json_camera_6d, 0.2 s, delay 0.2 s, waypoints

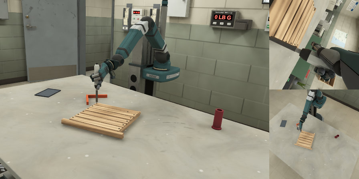R -256 -50 1261, -91 38 -14, 25 26 -93, 0, tips 65 96 79, 22 33 71, 5 34 60. Base. Camera 501, 6 -95 -29
{"arm": {"position": [-0.256, -0.050, 1.261], "rotation": [0.319, 0.888, 0.332, 0.251, 0.259, -0.933], "gripper": 0.000, "thumb": [0.065, 0.096, 0.079], "index": [0.022, 0.033, 0.071], "middle": [0.005, 0.034, 0.060]}, "base": [0.000, 0.000, 0.000]}

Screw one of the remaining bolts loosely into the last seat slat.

{"arm": {"position": [-0.254, -0.050, 1.261], "rotation": [0.319, 0.887, 0.333, 0.250, 0.261, -0.933], "gripper": 0.000, "thumb": [0.064, 0.096, 0.080], "index": [0.021, 0.035, 0.063], "middle": [0.005, 0.038, 0.055]}, "base": [0.000, 0.000, 0.001]}
